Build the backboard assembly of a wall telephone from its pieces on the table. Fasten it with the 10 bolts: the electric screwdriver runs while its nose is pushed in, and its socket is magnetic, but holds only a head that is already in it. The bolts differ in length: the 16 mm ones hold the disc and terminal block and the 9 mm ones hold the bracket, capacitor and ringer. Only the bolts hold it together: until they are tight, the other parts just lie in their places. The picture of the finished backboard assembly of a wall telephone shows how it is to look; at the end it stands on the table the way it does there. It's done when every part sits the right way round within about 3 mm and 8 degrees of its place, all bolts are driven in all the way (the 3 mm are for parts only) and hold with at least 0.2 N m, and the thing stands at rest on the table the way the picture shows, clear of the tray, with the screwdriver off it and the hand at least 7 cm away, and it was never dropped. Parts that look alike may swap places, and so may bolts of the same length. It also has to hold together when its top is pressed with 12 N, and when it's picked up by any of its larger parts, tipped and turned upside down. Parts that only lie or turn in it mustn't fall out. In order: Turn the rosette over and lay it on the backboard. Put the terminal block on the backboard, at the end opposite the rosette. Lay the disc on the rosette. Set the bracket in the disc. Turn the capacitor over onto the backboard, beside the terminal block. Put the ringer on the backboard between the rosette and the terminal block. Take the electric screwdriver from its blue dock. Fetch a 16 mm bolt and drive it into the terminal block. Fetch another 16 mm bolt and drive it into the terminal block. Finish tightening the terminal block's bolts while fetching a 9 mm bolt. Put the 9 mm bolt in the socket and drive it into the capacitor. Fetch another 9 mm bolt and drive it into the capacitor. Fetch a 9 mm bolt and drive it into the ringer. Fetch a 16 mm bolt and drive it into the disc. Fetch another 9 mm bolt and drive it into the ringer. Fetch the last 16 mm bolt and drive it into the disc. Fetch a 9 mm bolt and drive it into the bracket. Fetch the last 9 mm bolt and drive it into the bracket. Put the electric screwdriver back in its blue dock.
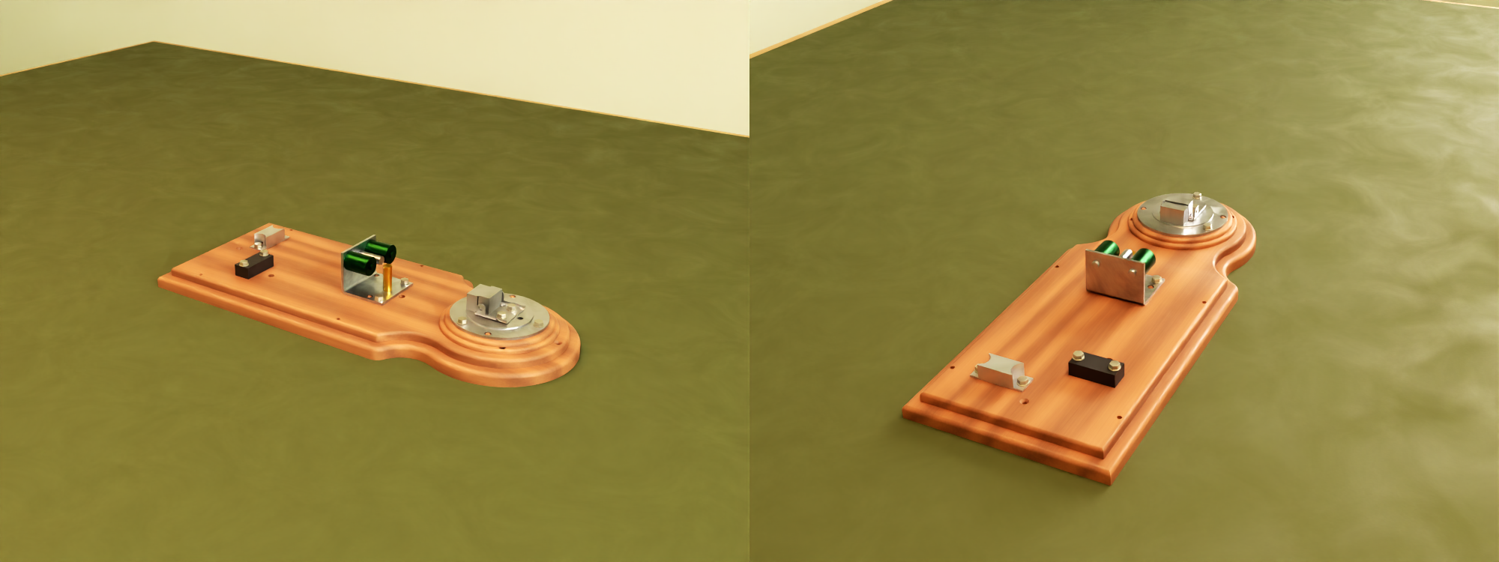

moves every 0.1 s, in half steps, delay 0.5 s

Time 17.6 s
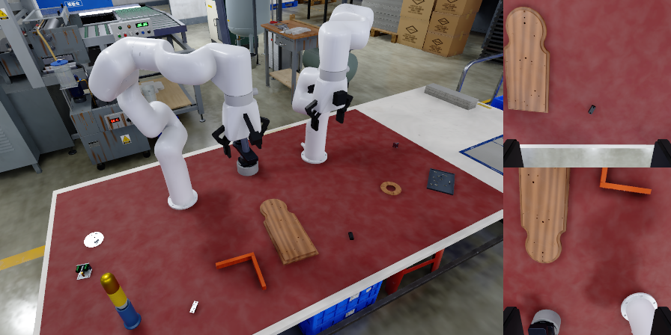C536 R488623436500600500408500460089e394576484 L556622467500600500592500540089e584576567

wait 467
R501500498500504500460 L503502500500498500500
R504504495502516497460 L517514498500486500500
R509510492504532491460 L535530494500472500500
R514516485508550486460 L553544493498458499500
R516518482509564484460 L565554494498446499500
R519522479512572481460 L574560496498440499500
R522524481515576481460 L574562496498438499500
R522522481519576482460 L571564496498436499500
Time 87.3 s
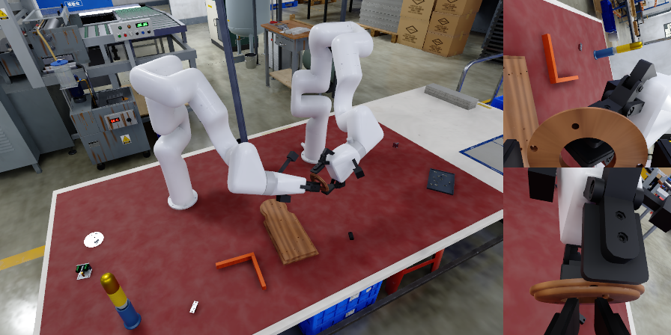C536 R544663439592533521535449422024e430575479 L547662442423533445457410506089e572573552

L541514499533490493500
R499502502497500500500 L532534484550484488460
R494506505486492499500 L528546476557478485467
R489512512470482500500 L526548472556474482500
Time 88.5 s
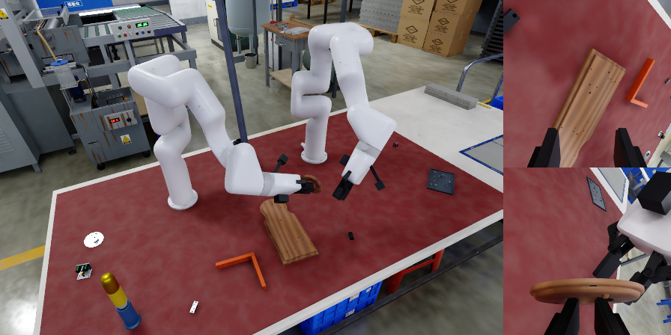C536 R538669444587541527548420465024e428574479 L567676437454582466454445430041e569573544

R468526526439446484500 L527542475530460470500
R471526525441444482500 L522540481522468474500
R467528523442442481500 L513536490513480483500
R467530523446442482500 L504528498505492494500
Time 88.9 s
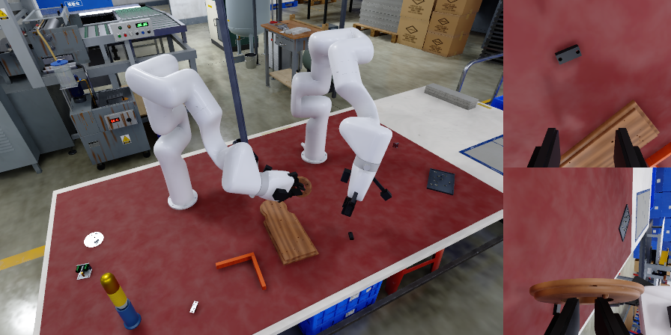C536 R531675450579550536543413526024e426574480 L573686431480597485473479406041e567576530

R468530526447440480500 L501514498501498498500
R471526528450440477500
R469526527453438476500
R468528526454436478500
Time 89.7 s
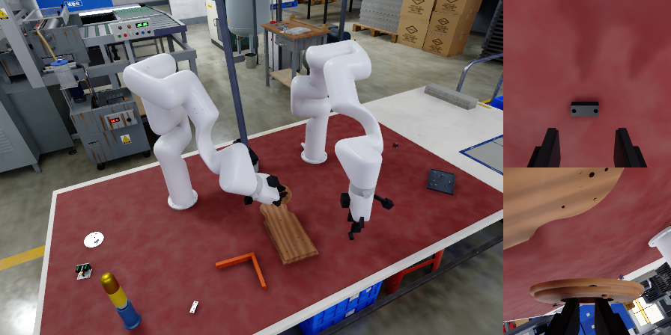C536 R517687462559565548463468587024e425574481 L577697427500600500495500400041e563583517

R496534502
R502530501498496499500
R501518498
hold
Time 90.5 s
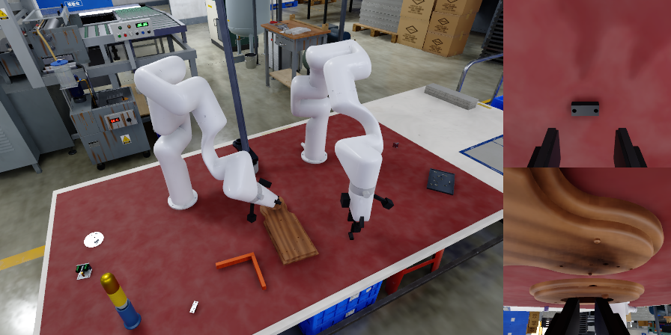C536 R512700467548570553426501567024e433575478 L577697427500600500495500400041e563583517

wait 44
R497506500
R496516502500500497500
R496520502
R497516500
R498508499
hold
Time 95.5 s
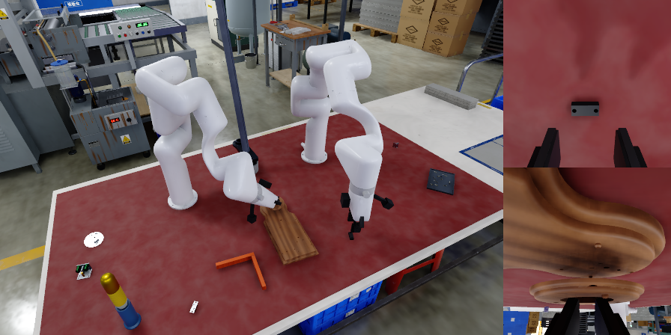C536 R511701466548570553426501567024e434576478 L577697427500600500495500400041e563583517

hold
hold
hold
hold
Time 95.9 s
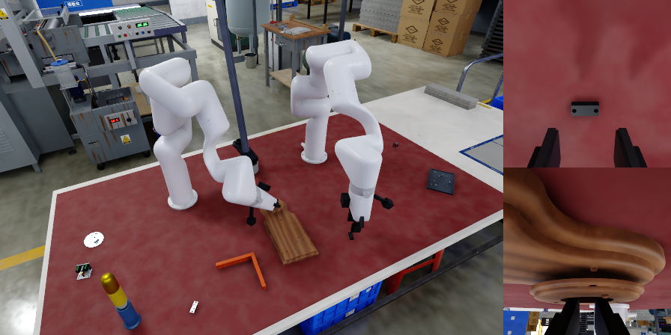C536 R511704467549569552426502567024e437576477 L577697427500600500495500400041e563583517

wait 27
R502502501499500502500
R502506501498500503500
R502506501
R500506500
hold
R500504500
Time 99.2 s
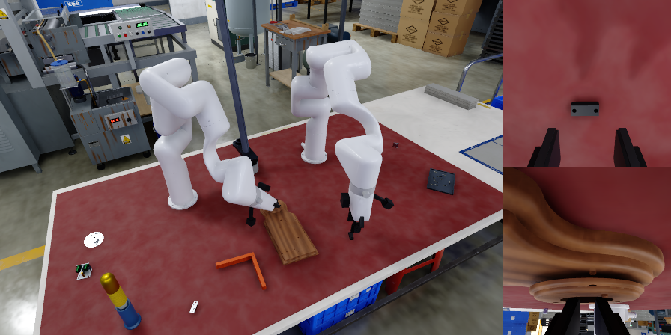C536 R511704467549570552426502567024e437576477 L577697427500600500495500400041e563583517

hold
hold
hold
hold
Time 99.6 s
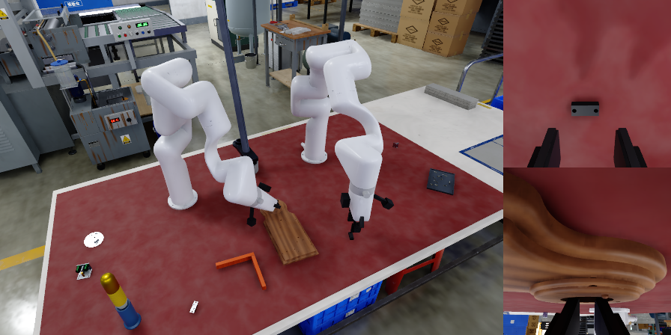C536 R511705467548571552426501567024e437577477 L577697427500600500495500400041e563583517

hold
hold
hold
hold
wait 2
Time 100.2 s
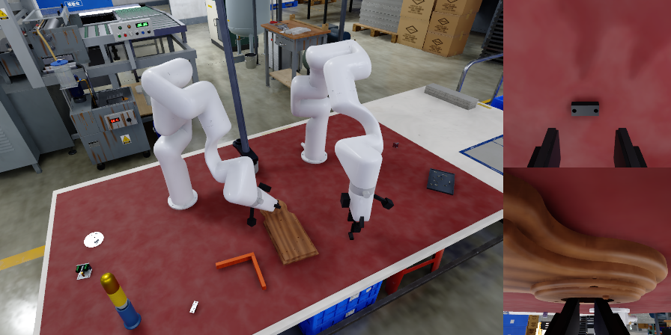C536 R511705467548571552426501567024e438577477 L577697427500600500495500400041e563583517

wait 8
R499502502500500500471
hold
hold
hold
hold
hold
hold
hold
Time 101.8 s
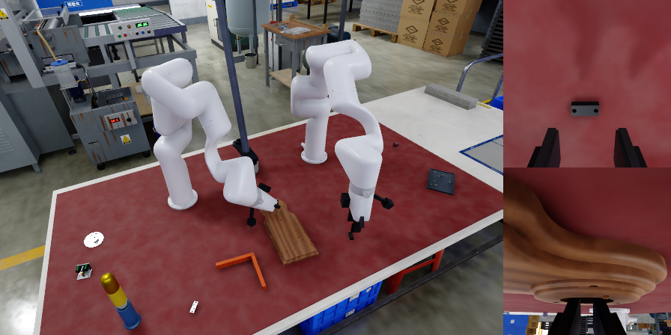C536 R511706467548571552426501567010e438577477 L577697427500600500495500400041e563583517

hold
hold
hold
hold
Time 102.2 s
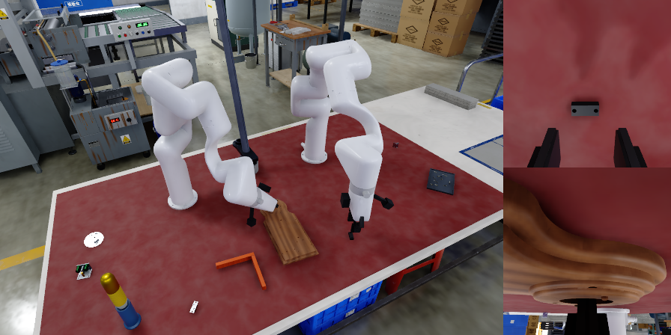C536 R511706467548571552426501567000e438577477 L577697427500600500495500400041e563583517

Re494500491
hold
hold
R500500500
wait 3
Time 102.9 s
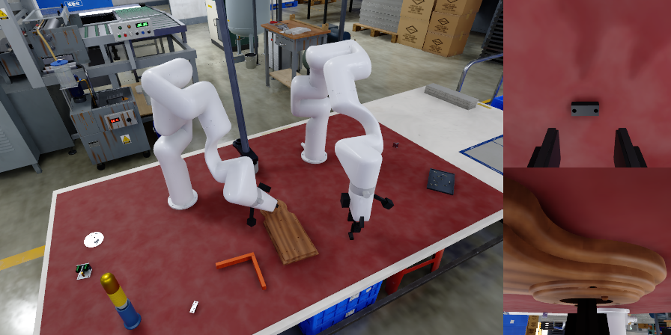C536 R511706467548571552426501567000e437577476 L577697427500600500495500400041e563583517

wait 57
L500510500
L499528502
L498546503503500500500
L499554502
L499548502
L500538503
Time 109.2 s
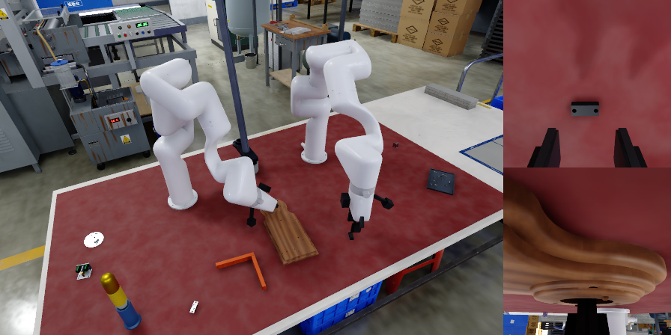C536 R511706467548571552426501567000e437577476 L577697427500600500495500400041e563583517

L500522500
hold
L500502500500500500476
hold
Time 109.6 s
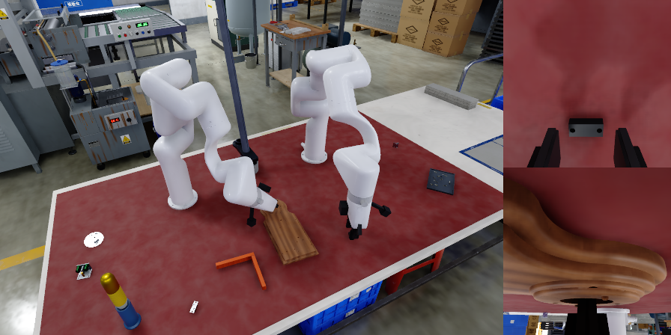C536 R511706467548571552426501567000e437577476 L577708427500600501495501400041e562586511

hold
hold
hold
hold
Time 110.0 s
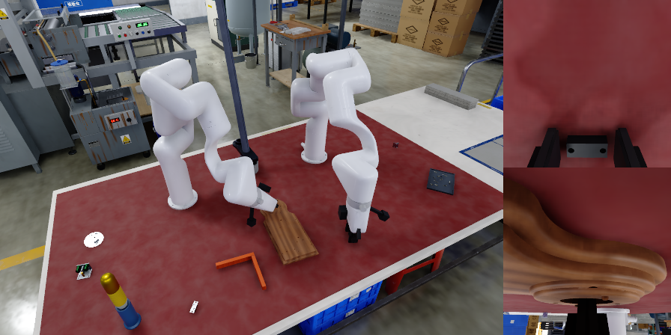C536 R511706467548571552426501567000e437577476 L577711427500600501495501400041e562587510

hold
hold
hold
hold
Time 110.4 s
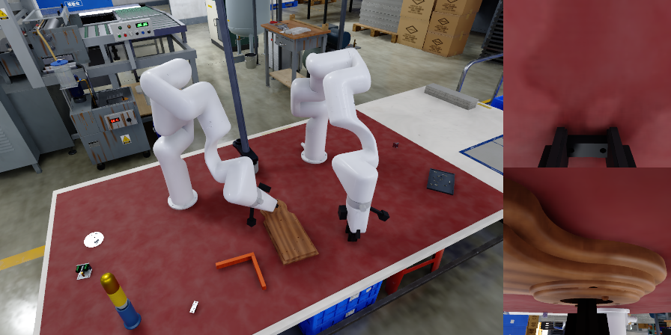C536 R511706467548571552426501567000e437577476 L577711427500600501495501400028e562587510

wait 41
R498496499 L500496500
R493480492 L500478500
R485466486500502503530 L498458499
R471462478502504507500 L493448500500506500500
R451464472505504514500 L477450500500518500500
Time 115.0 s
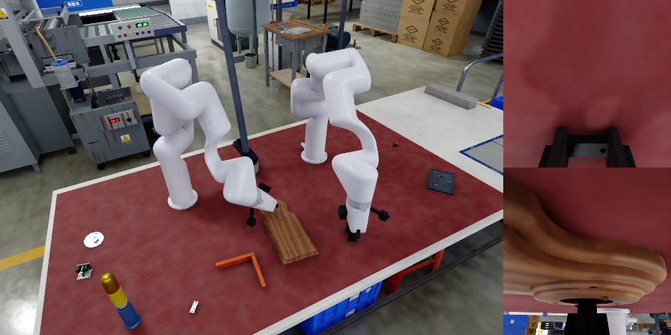C536 R511706467548571552426501567000e437577476 L577711427500600501495501400028e562587510

R432476461506508522500 L445464496500542500500
R417488454508512529500 L416480491502564501500
R410498456510512533500 L403490489500572500500
R409498458510512533500 L405488486500572500500
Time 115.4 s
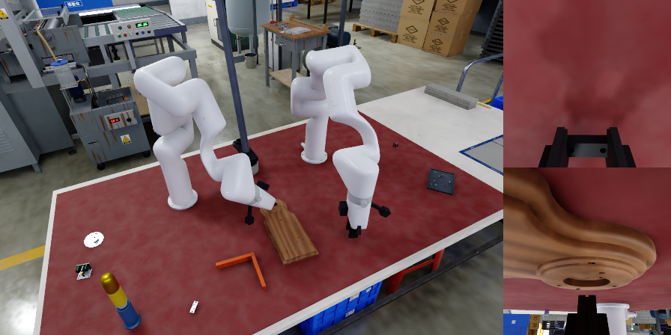C536 R507699464548571551427499568000e430575478 L576703427500600501493501400028e562585514

R406500461509514534500 L403490486500574500500
R405502463508516536500 L401490485500574500500
R407502467507516538500 L410492486500570500500
R401502465507516538500 L416494489500564503500
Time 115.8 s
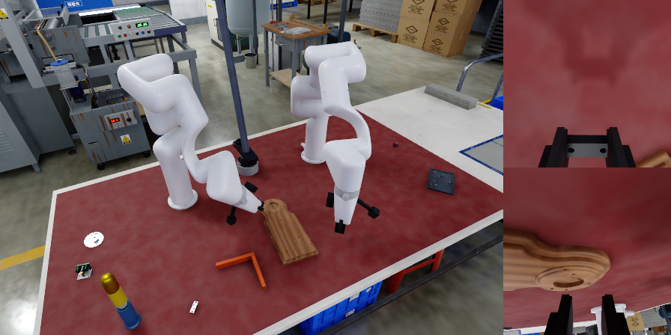C536 R491696455537577552434482573031e420573481 L561698426501600500453501412028e560583517

R403502466503514535500 L444512495500542503500
R400502466502516537500 L471528498500522500500
R400500466501516538500 L488532499
R399500468499516537500 L492526501
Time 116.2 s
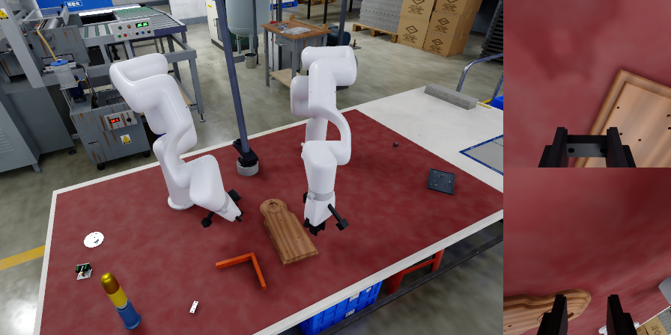C536 R470696447524582553451463579030e416573482 L540695423501600500413501450028e557585514

R399500468498518536500 L500518503
R398500472498518536500
R397500474496516535500
R391500478495516536500
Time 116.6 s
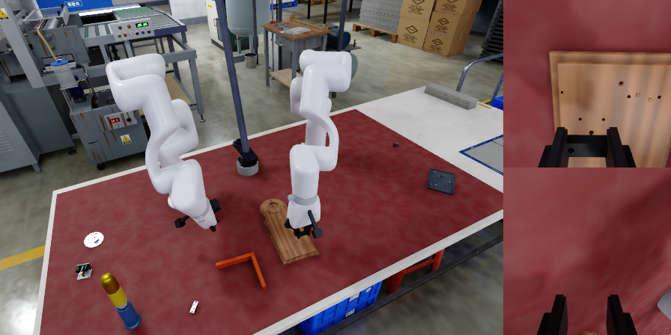C536 R449696440508585552472451583030e414573482 L531700422501600500405501470028e555587511

R397500480493516535500
R401500482492516537500
R401500482491518536500
R398498482489518534500
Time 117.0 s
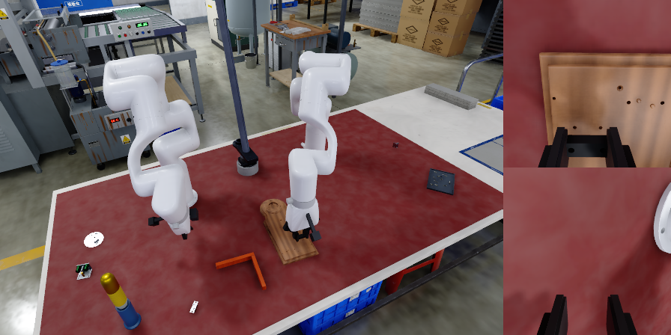C536 R426696434494586551497449586030e413573482 L531702422501600500405501469028e555588510

R394498487489516534500
R396496491486516535500
R398498492485516533500
R400498492486514532500
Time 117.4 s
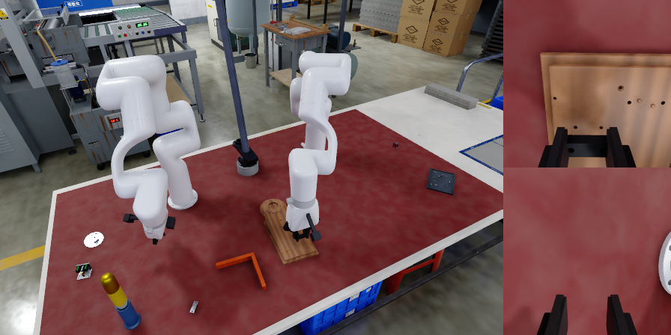C536 R405696430479585548521456588030e412573481 L531702422501600500405501469028e555588510

R398502495486514532500
R396502498483514532500
R402502506483514529500
R420504507485510523500
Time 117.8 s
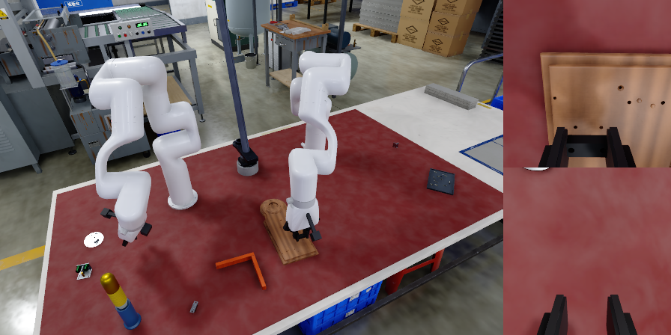C536 R382695428464583543541472587030e411573480 L532702422501600500405501469028e555588510

R444510508492506514500
R467514507497502508500
hold
hold
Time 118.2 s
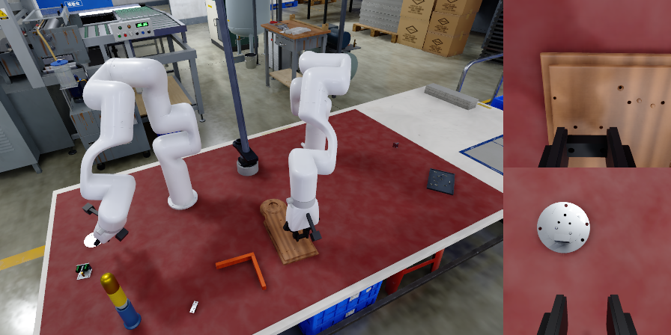C536 R360696428451578539555493583030e410574477 L531702422501600500405501469028e555588510

R498500499
hold
hold
hold
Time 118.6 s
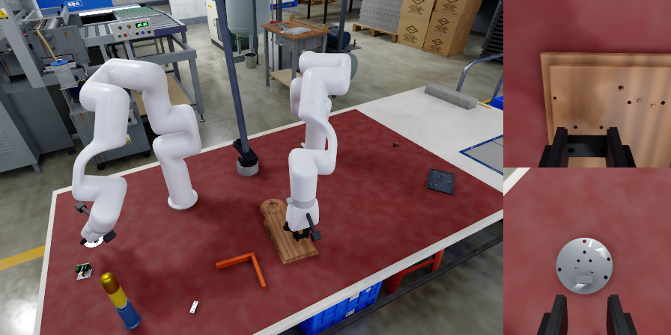C536 R352698429447576538558500581030e410574474 L531702422501600500405501469028e555588510

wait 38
L499504502500502500500
L499512502497502500500
L498518503
L499516502
L498510499
hold
hold
